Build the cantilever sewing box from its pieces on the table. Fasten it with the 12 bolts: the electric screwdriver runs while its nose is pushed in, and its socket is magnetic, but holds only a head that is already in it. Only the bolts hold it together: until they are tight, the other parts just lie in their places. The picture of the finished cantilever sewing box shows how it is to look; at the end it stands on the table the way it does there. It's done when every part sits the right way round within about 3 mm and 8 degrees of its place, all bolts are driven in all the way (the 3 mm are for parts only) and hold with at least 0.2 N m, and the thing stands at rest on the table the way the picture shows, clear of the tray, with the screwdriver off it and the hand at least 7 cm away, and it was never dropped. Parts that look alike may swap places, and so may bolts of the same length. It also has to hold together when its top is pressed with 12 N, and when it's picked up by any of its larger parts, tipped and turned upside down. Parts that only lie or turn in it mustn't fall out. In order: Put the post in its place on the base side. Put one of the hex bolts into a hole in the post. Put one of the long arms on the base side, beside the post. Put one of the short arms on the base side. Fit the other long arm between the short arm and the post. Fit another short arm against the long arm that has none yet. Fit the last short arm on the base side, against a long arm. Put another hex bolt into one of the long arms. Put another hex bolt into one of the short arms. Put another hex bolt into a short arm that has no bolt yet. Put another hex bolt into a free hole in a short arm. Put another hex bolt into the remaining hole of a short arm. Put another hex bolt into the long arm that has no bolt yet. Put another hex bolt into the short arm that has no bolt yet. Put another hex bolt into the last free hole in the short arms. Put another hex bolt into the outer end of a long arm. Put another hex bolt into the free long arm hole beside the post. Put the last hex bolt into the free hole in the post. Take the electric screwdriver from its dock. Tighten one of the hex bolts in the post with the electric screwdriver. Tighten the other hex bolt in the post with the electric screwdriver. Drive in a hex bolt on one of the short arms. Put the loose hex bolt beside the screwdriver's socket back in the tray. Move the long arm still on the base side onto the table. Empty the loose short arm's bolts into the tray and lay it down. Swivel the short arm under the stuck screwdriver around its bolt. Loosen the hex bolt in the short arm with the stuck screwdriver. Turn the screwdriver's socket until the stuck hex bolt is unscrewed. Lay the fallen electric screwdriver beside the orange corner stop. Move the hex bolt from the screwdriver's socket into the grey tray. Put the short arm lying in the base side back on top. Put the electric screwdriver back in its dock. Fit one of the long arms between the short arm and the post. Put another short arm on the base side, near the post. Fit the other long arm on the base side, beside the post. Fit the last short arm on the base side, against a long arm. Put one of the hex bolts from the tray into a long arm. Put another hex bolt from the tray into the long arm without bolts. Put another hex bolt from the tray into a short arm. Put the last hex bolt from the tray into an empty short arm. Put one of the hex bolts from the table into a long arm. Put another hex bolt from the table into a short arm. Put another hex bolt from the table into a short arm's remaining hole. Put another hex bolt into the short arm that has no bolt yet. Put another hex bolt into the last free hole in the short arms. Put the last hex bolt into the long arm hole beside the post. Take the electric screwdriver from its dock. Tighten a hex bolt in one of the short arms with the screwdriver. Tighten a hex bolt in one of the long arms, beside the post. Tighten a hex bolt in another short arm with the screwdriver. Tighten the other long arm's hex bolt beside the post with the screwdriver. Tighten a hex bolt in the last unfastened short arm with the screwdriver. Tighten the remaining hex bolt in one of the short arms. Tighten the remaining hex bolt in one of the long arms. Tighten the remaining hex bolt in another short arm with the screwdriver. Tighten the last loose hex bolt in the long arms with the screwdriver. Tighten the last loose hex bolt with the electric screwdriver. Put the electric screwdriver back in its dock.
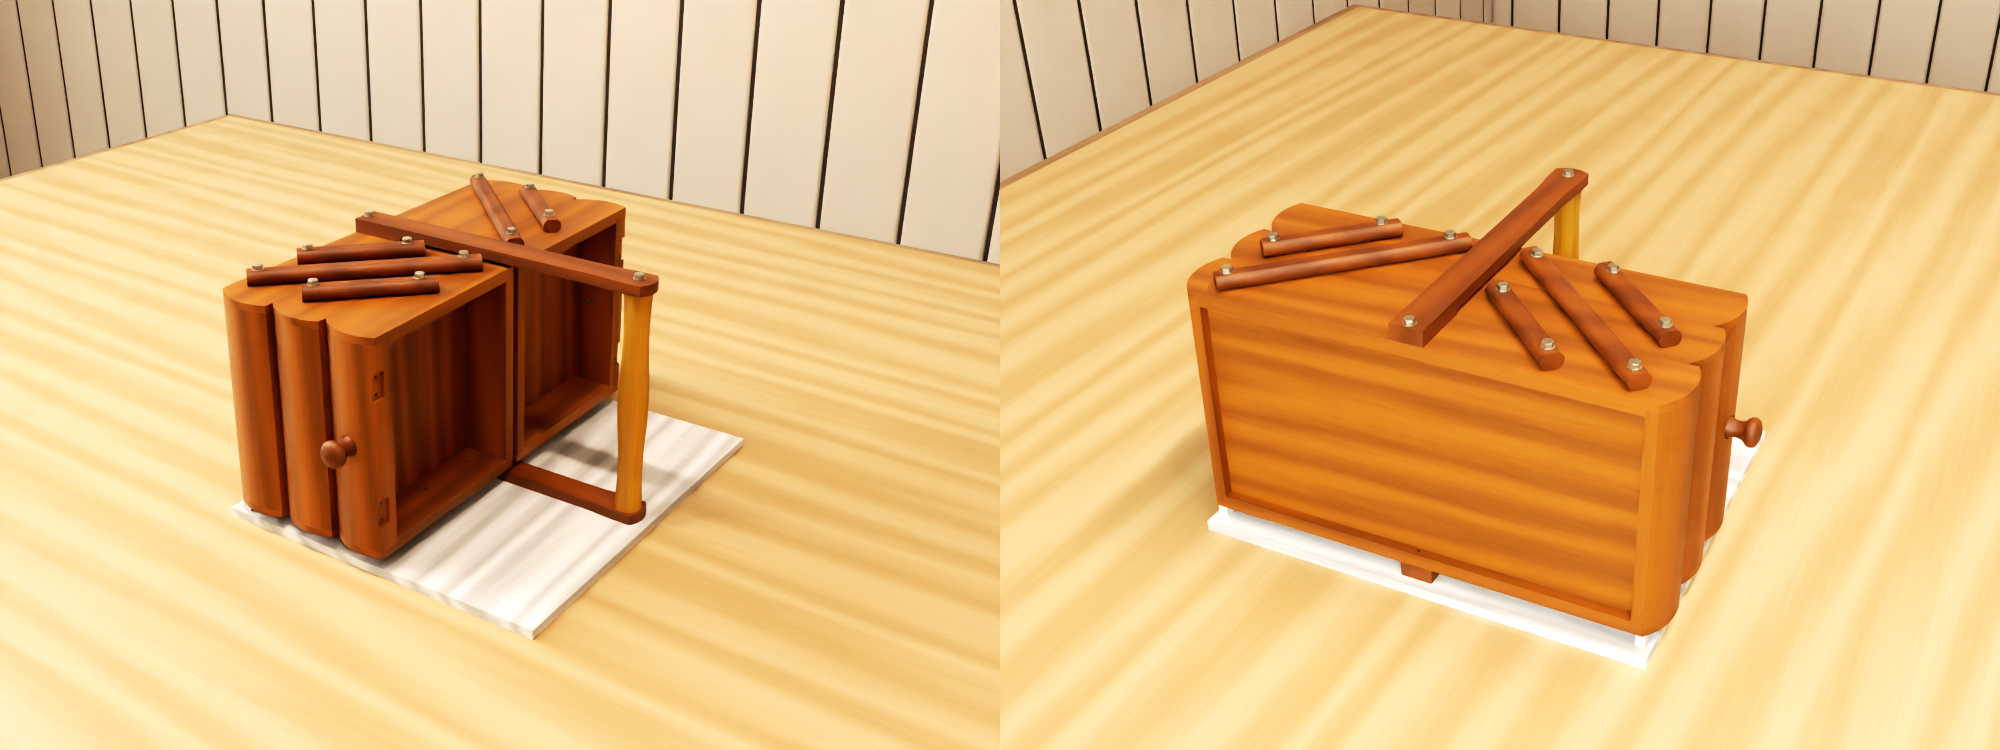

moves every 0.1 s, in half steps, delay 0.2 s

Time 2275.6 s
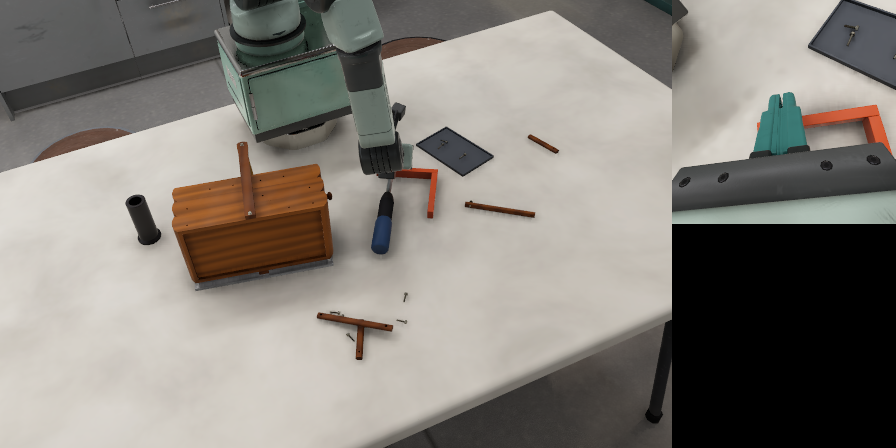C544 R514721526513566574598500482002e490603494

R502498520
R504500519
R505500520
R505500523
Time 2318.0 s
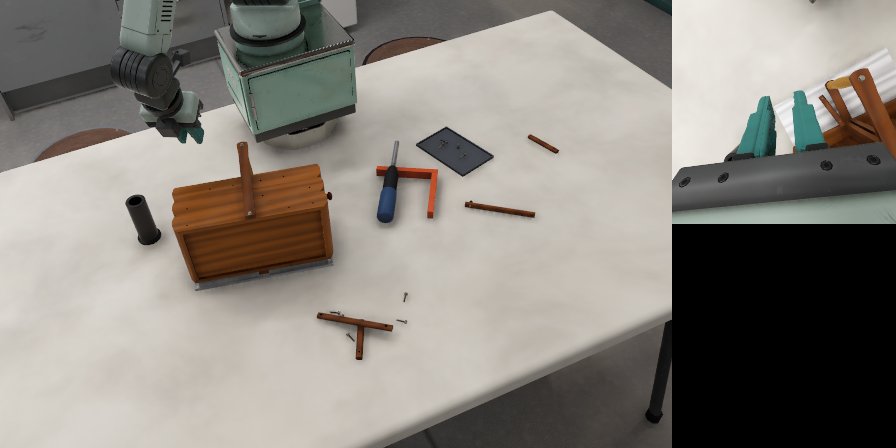C544 R416683503513588545596500473022e438564513

R507496502516562491500
R507496499513562488500
R507496499512564486500
R507496496512562486500
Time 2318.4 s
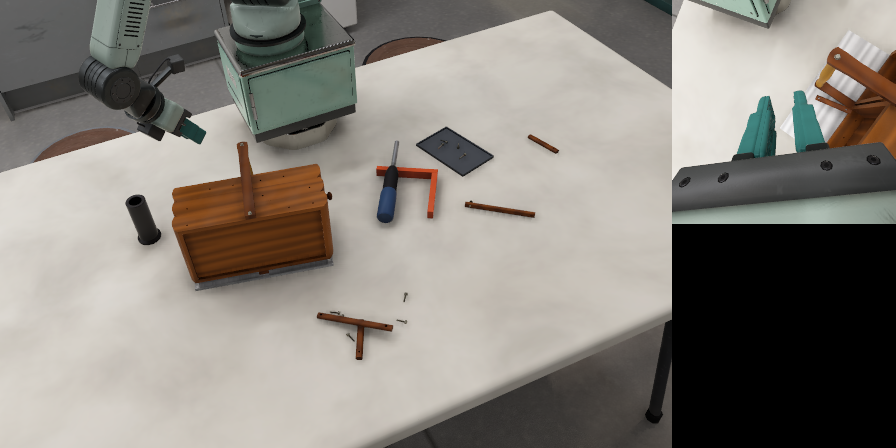C544 R418682503541581543573499432022e430569510

R507496496510562485500
R506496495506564483500
R504496493503562483500
R503496492502564482500
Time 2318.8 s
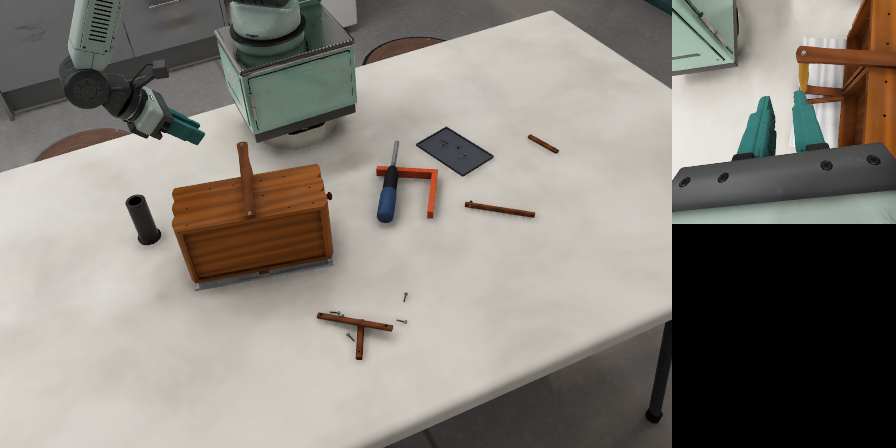C544 R419681502566572523533500406022e421571511

R502496490502564482500
R500496489499564482500
R499496490496564481500
R496494490495560483500
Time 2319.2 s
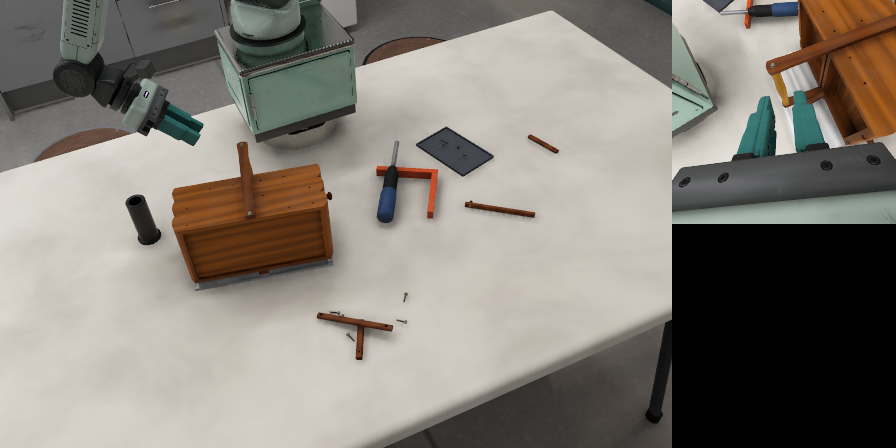C544 R420680500578562488485500401022e411572516

R495496491495554486500
R495506491493546490500
R497516494495534491500
R499522499
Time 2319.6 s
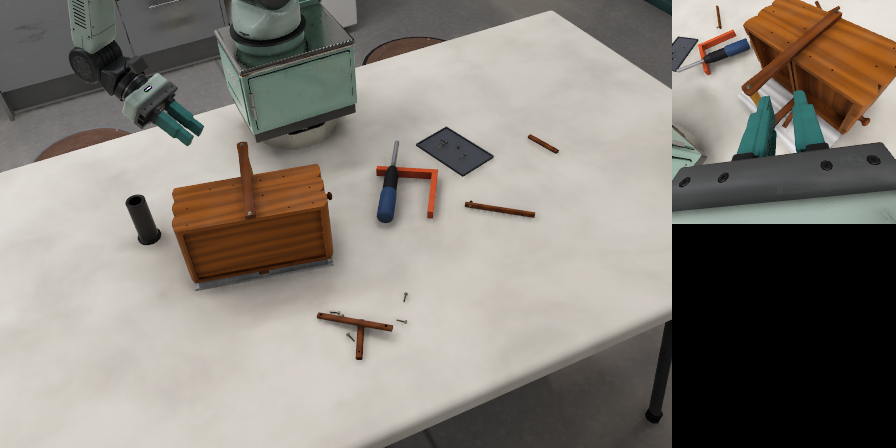C544 R419680498572552454446500416022e404573521

R500522500500504500500
hold
hold
R500500500
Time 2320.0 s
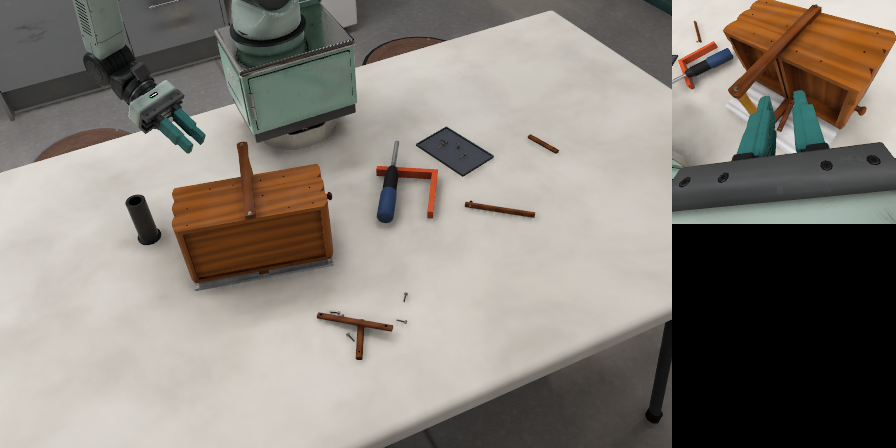C544 R419684498569550448440500420022e400576520

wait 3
R501508501
R504524504
R507538507
R507546507
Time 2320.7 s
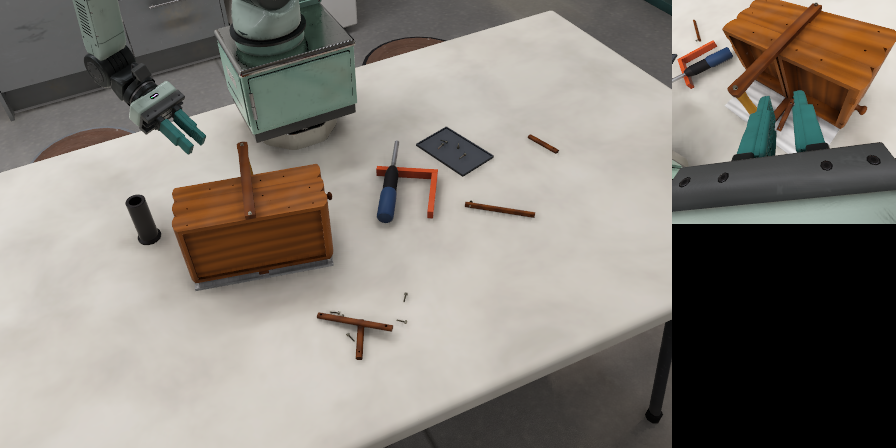C544 R419685498569550448440500420022e399578519

R510550507
R510550507
R510550507
R508550509
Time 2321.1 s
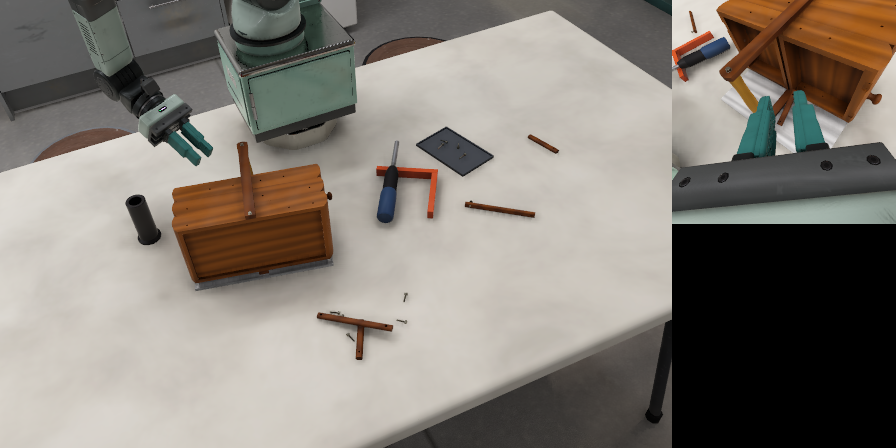C544 R421696499569550448440500420022e393588515

R508548506
R511544500500500500500
R513538496
R514536495
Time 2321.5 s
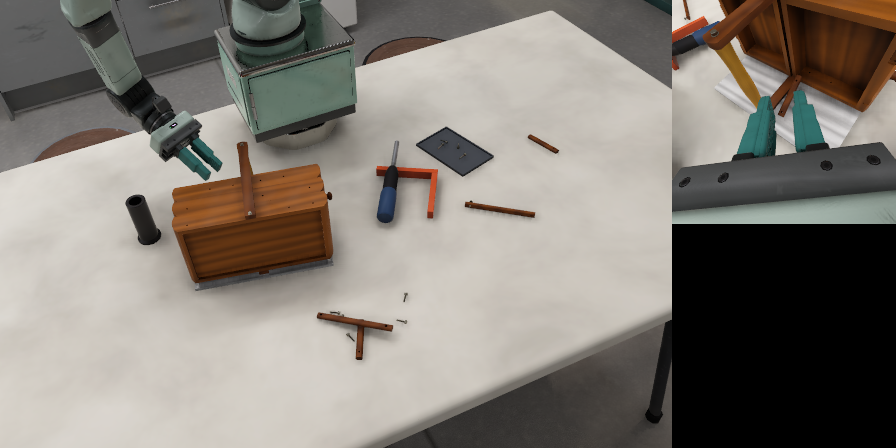C544 R423706501569550448440500420022e388599512

R516532493
R517532492
R511524495
R504510499
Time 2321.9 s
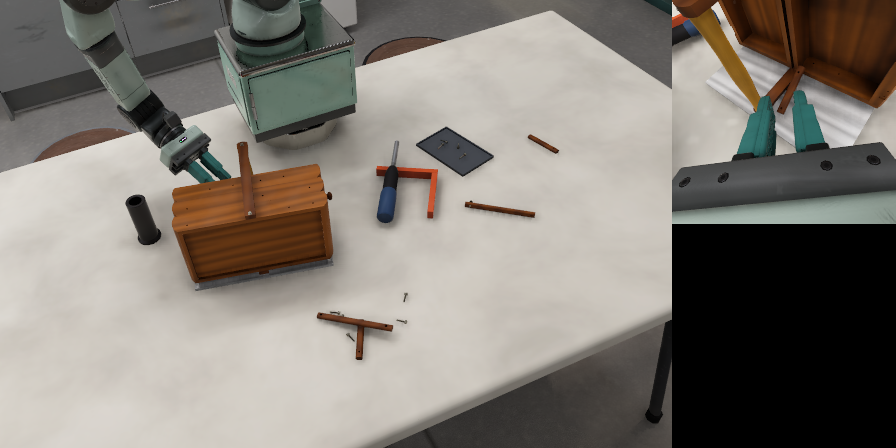C544 R426714499570550448440500420022e387607510

hold
hold
hold
Re490498512
hold
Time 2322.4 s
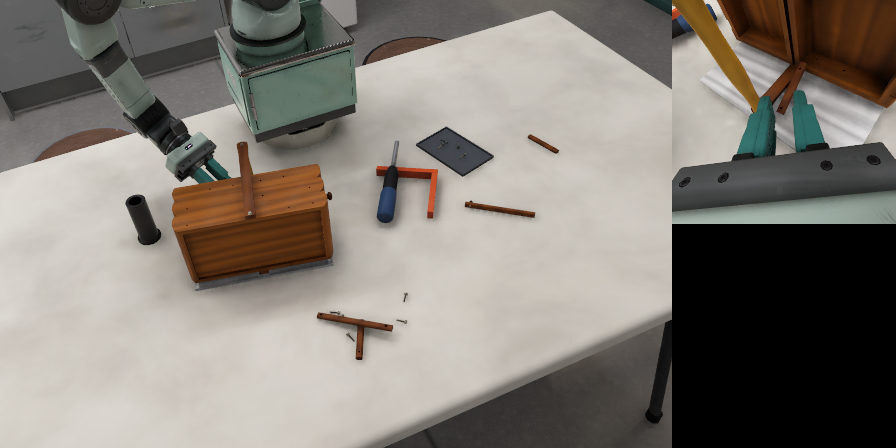C544 R427716499569550448440500420022e387608509

R500500500
hold
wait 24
R503504497
R507506496
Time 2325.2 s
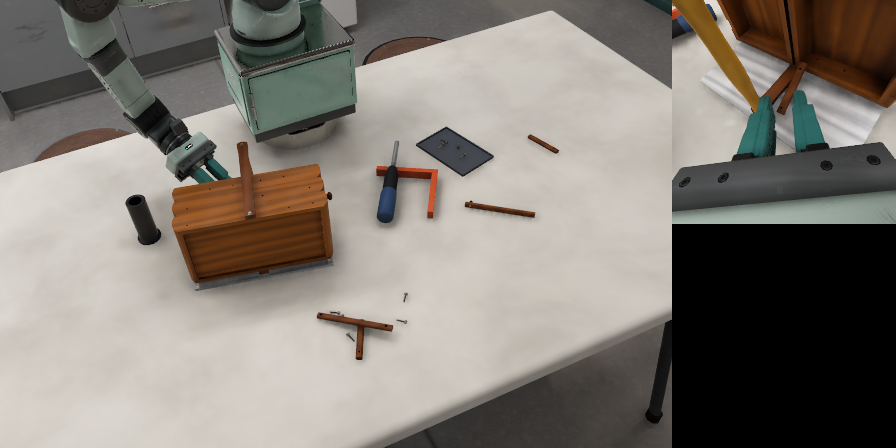C544 R427716499569550448440500420022e385607511

R509508497
R509508497
R507508496
R507508496
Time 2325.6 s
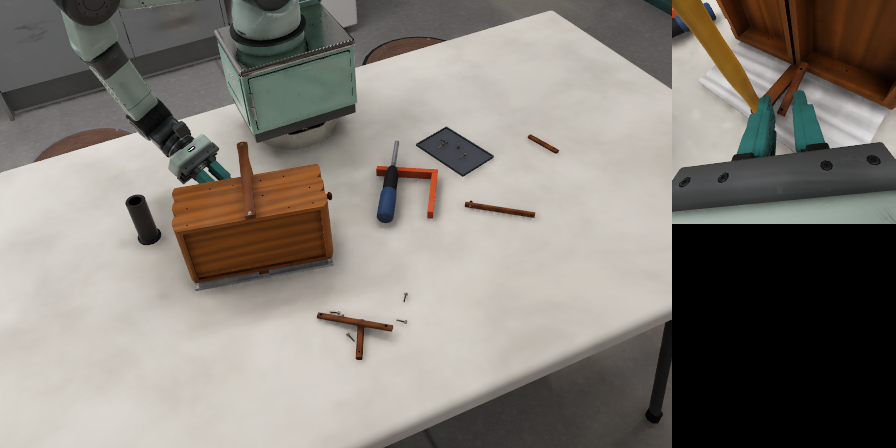C544 R429718498569550448440500420022e386609510

R509508497
R509508497
R509508497
R507508496
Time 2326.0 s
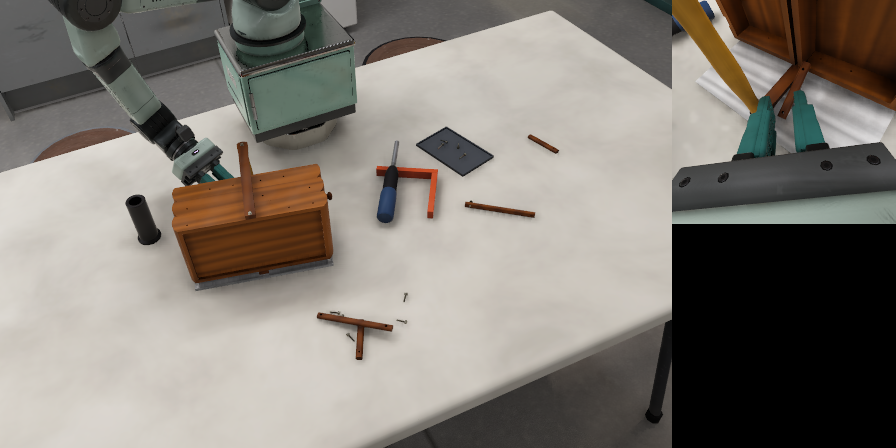C544 R431720498569550448440500420022e386611509

R507508496
R506508497
R504506499
R504506499
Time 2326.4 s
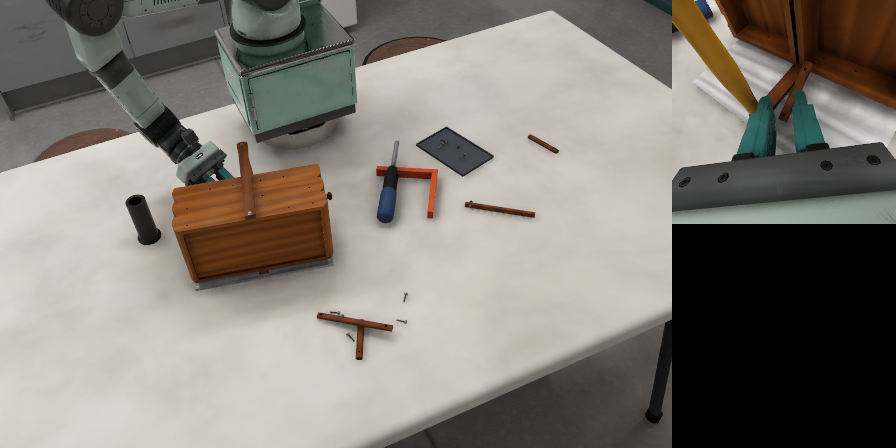C544 R432721497569550448440500420022e386613508

R504508499
R503508500
R501508499
R501506499
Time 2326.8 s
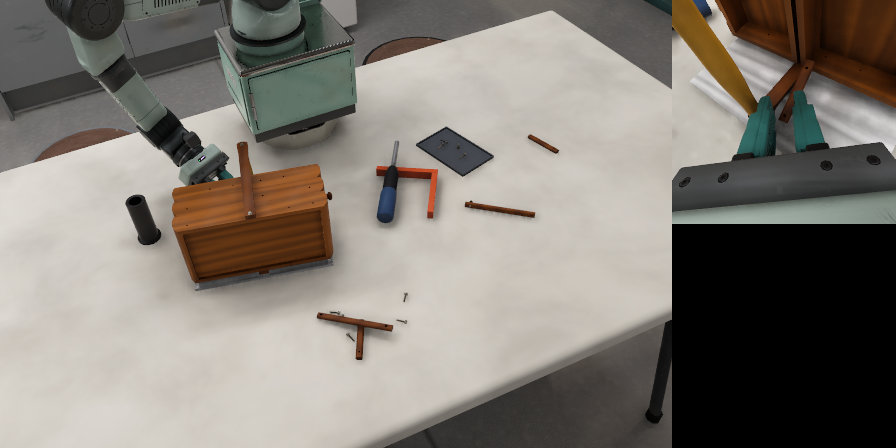C544 R433723497570550448440500420022e386615508

R500504500
R499504501
R500506500
R500506500
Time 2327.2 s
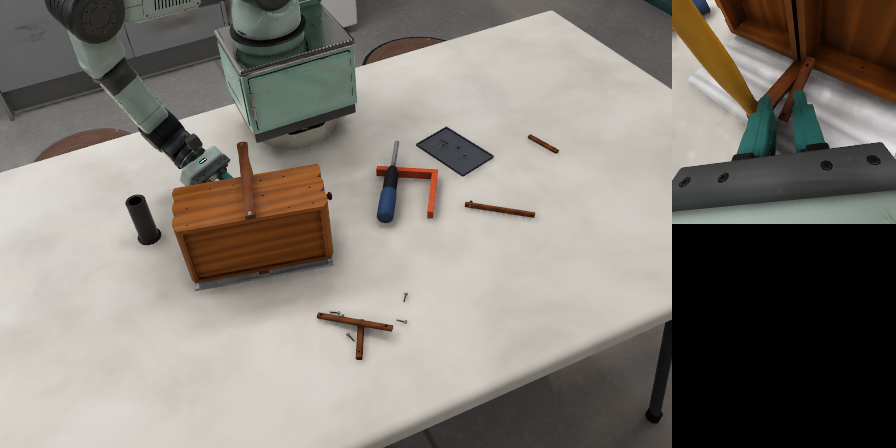C544 R433724497569550448440500420022e386616507

R500504500
R500504500
hold
hold
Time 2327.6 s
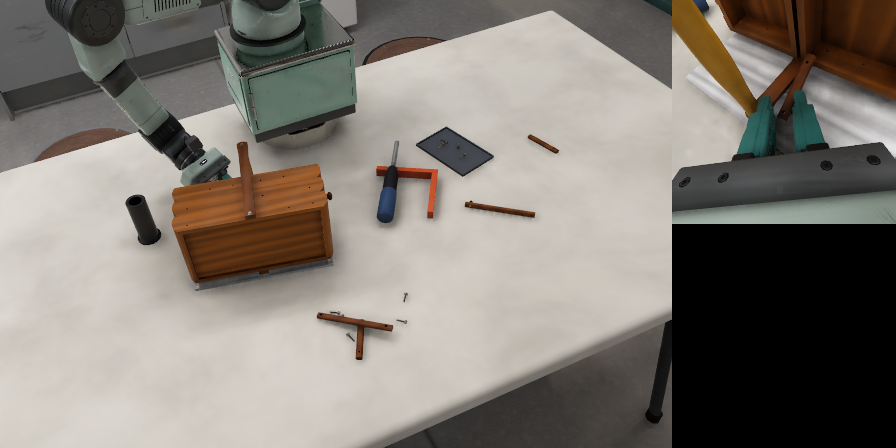C544 R433725497569550448440500420022e385617507

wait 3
R499500499
R496500496
R495500494
R493500496
R492500497
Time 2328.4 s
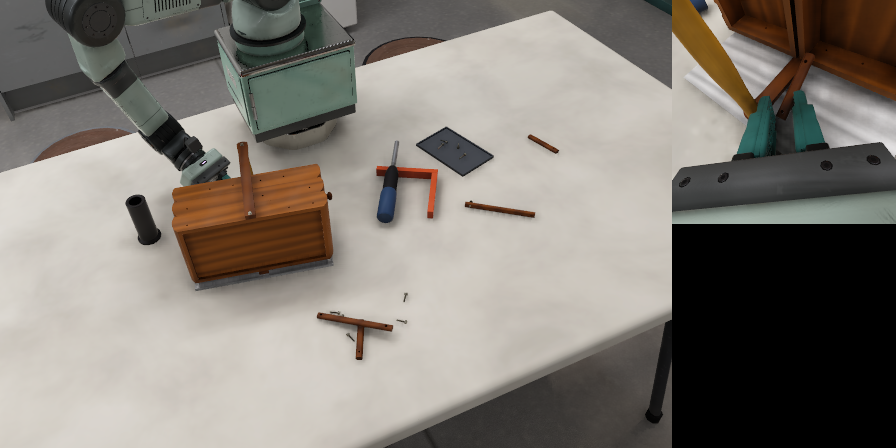C544 R433725496569550448440500420022e386617507

R492500497
R492500497
R490500495
R490500495
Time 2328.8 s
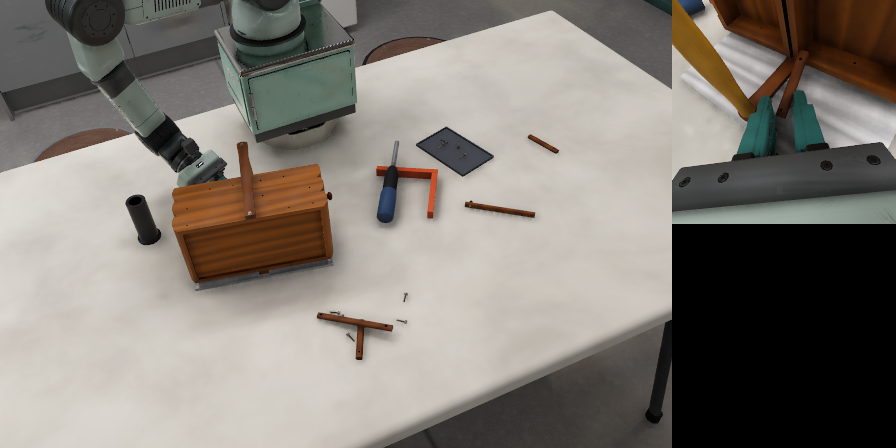C544 R431725495569550448440500420022e385617507

R493500496
R493500496
R492500494
R492500494
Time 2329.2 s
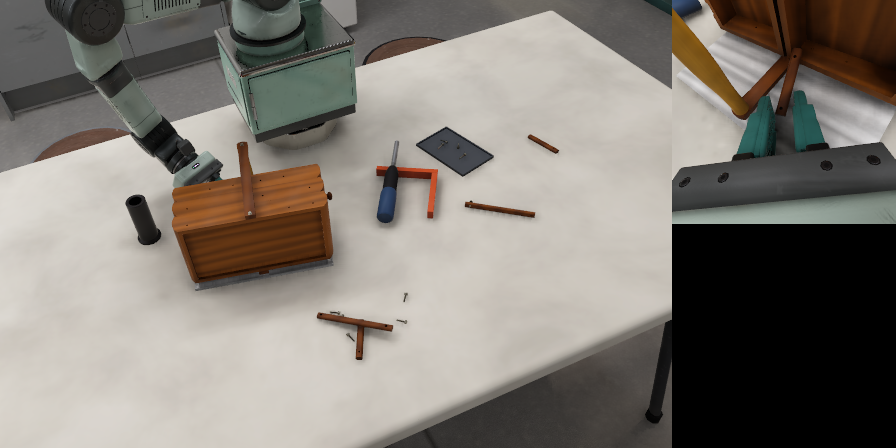C544 R429725494570550448440500420022e385616507

R492500494
R492500494
R493500496
R495500494
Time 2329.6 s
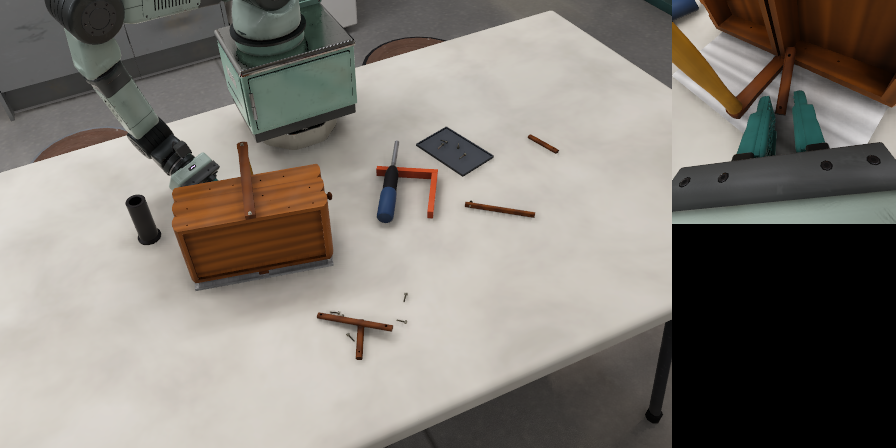C544 R427725493569550448440500420022e385616508

R493500493
R493500493
R492500494
R495500494
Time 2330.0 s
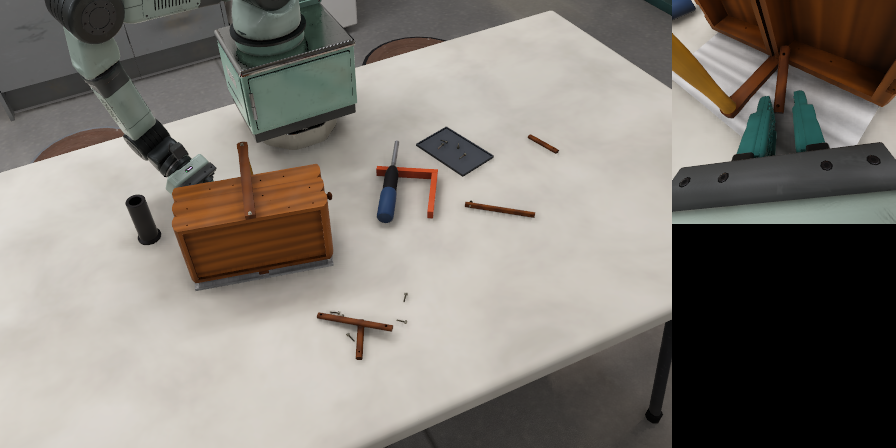C544 R426725492570550448440500420022e386616507

R495500494
R495500494
hold
hold
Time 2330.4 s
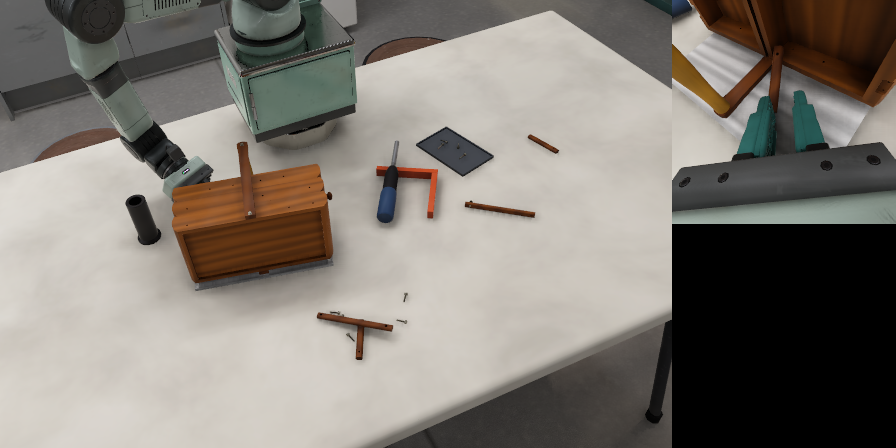C544 R425725490570550448440500420022e386615507

hold
hold
Re476496528
hold
hold
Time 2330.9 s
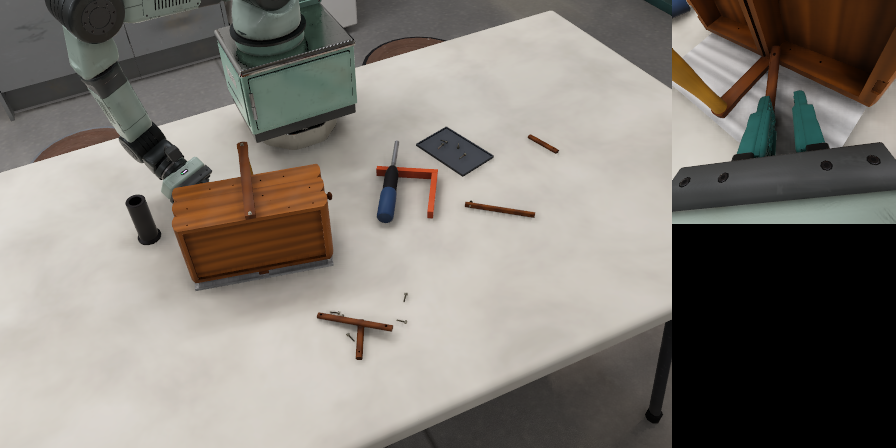C544 R424725490569550448440500420022e384615510

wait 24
R500498500
R499494501
R499490501
R499488501
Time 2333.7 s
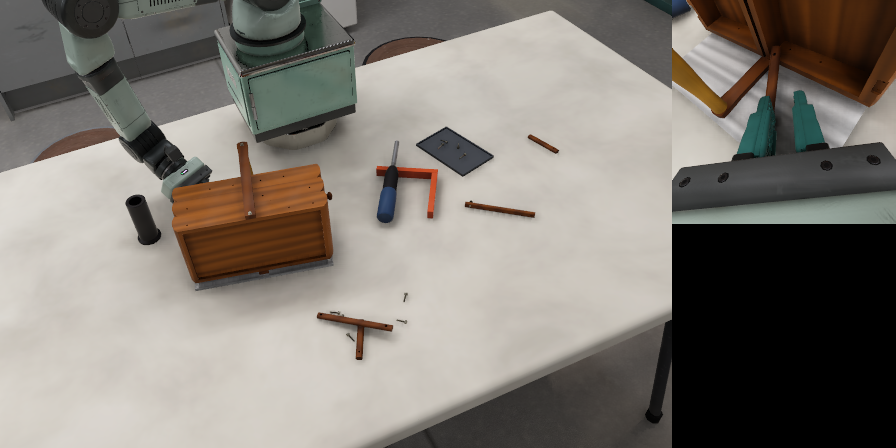C544 R424725490569550448440500420022e383614511

R500488503500502500508
R504490504500506500500
R508494503501512501500
R513494502501514501500
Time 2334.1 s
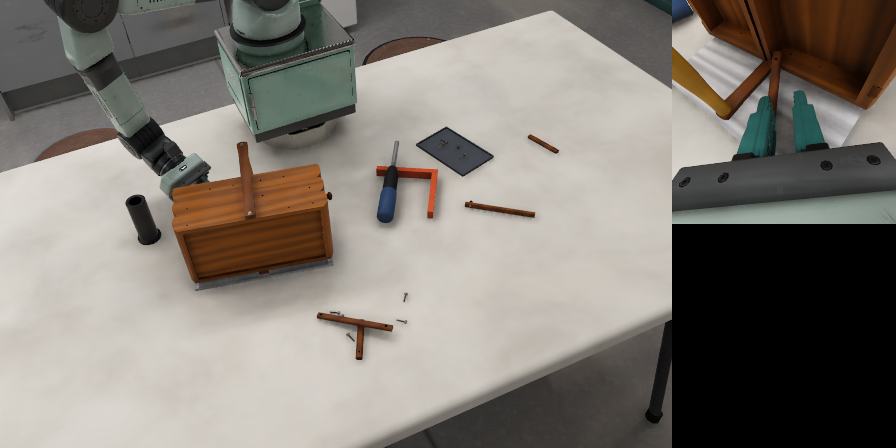C544 R424722491569550447439500421023e383612512

R514496503503516503500
R514496503503516503500
R511496503501514501500
R507498502
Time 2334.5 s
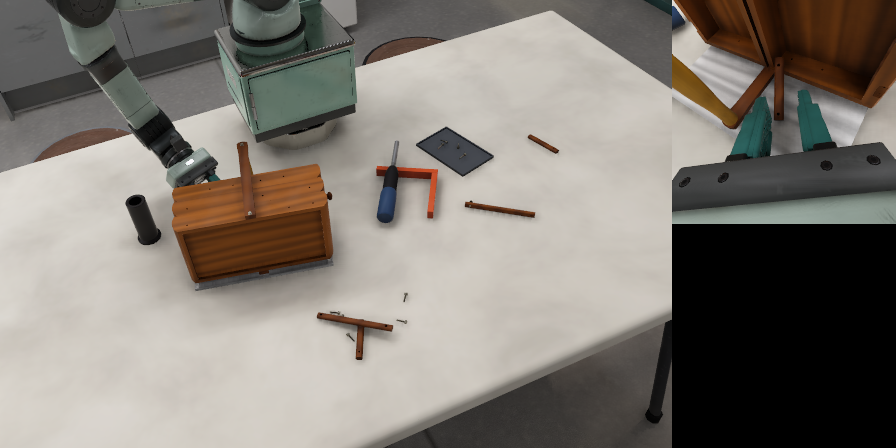C544 R427721492561552441431500428030e382611513

hold
hold
hold
hold
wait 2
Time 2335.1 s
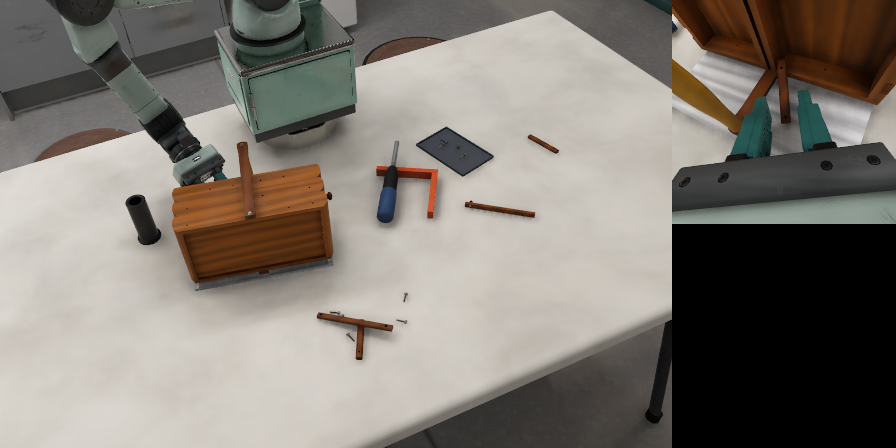C544 R428721492559553438427500431030e382611514

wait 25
R501500499501502501494
R504502496501504501500
R507502493501506501500
R507502493503506503500
R507502493503506503500
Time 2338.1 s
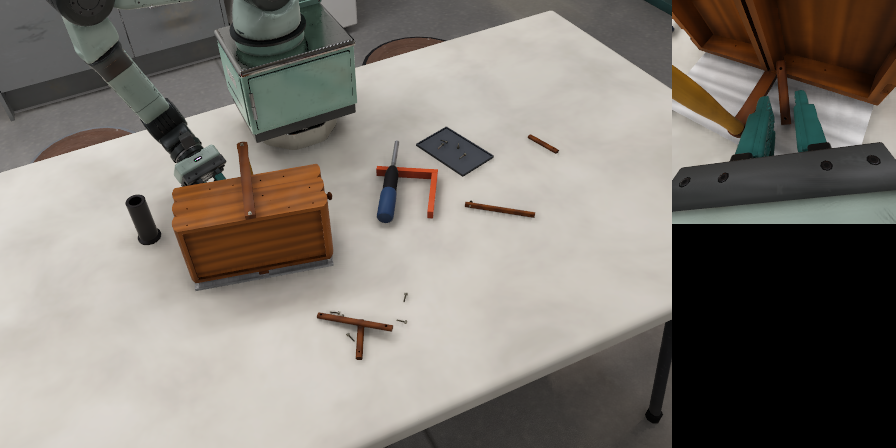C544 R429721491556554437426500433024e382611513

R507502493503504503500
R507504496501504501500
R504506496
R501510499
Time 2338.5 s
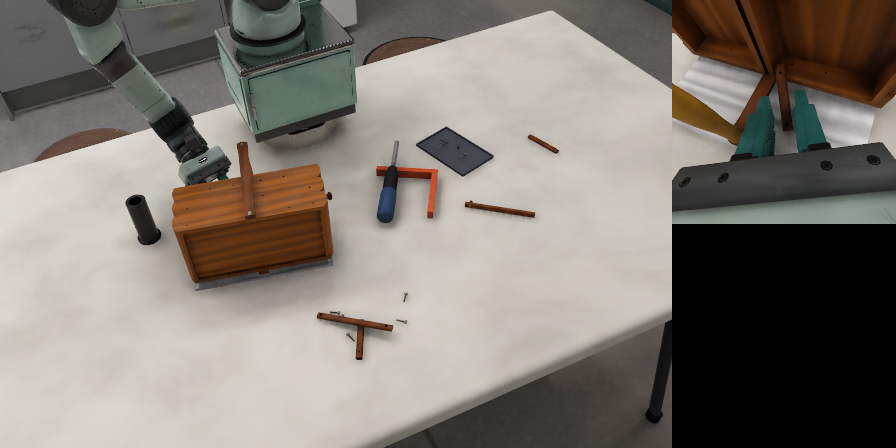C544 R431722490553556436423500436024e383611512

R500510500
R500510500
R500508500
R500506500
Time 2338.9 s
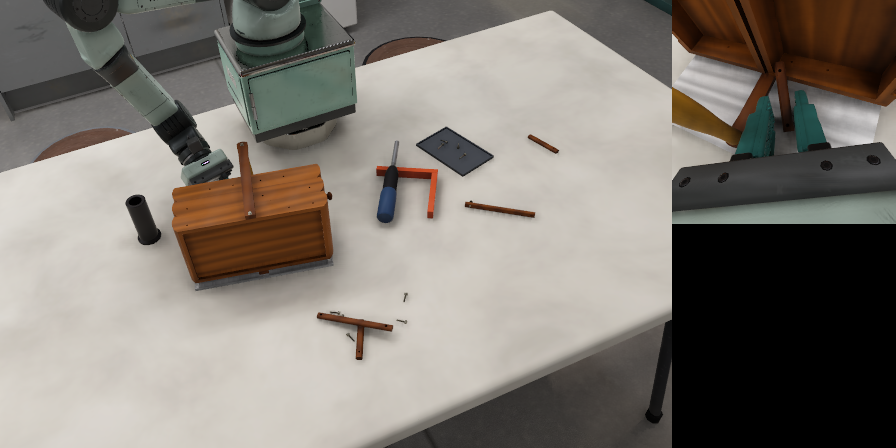C544 R431724489553556436423500436024e383613511

R500506500
hold
hold
hold
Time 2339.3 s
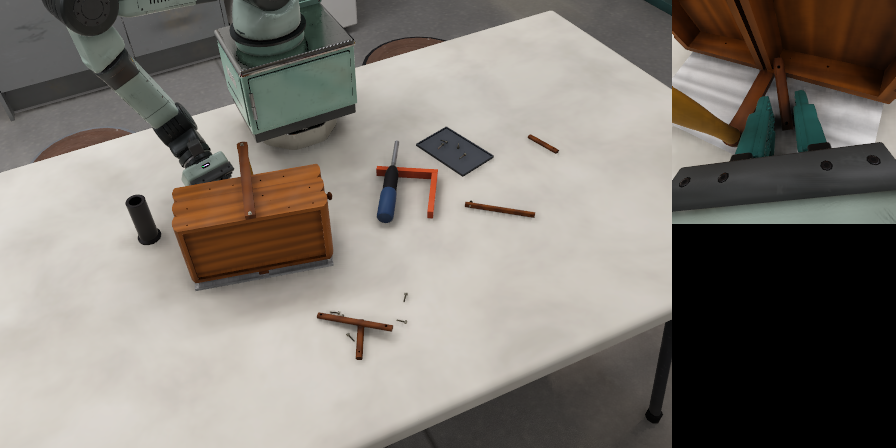C544 R431725489553556436423500436024e383614511

hold
Re519500479
R500500500500500500495
hold
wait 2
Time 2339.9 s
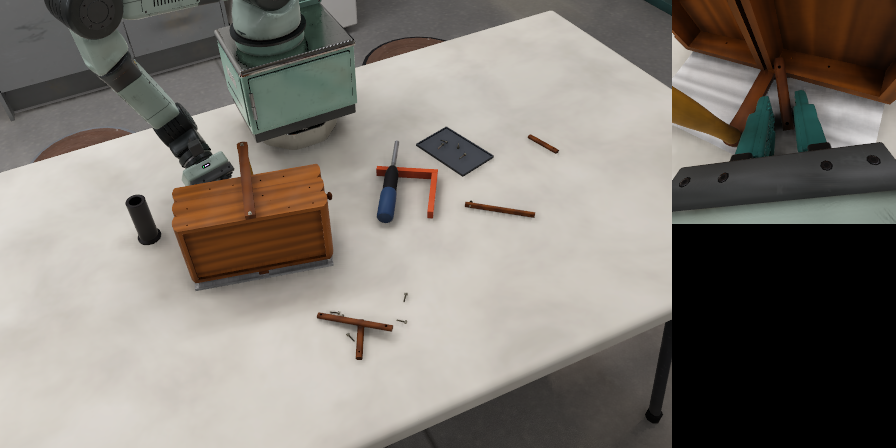C544 R431725490553556436423500436020e385614508

R500500500500500500497
hold
R500500500500500500496
hold
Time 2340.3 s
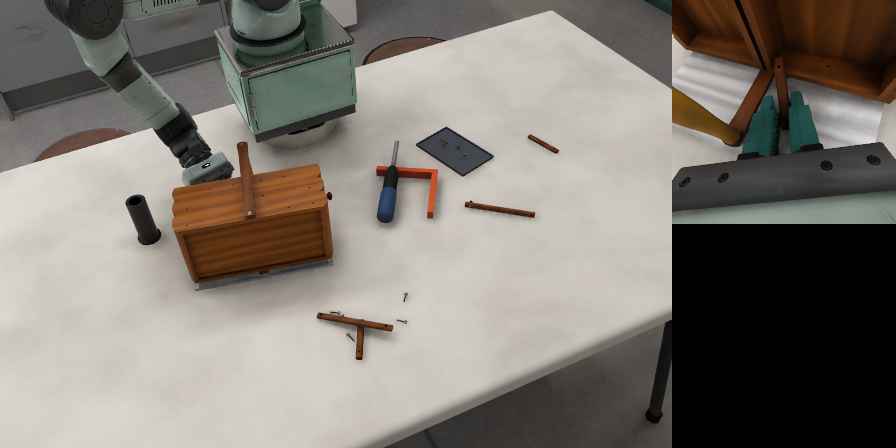C544 R431725489553556436423500436016e385615508

R500500500500500500488
hold
hold
hold
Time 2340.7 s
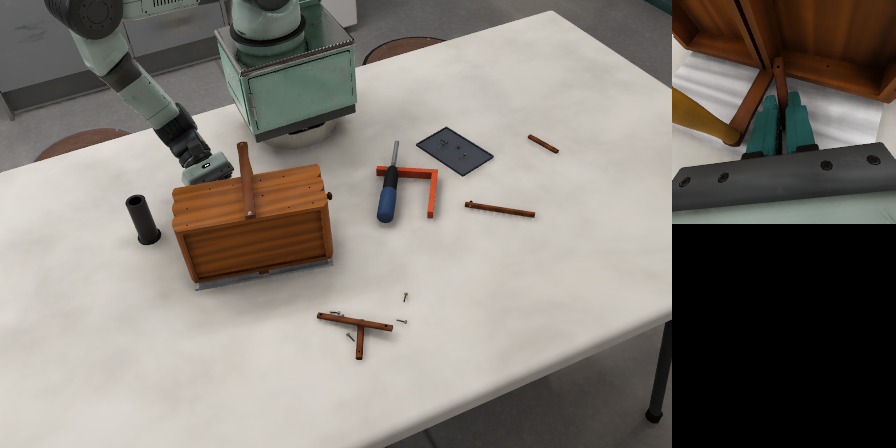C544 R431725489553556436423500436011e385615508

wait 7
R499498501
R496494504
R493492507
R490492507
R484490509
R477488511
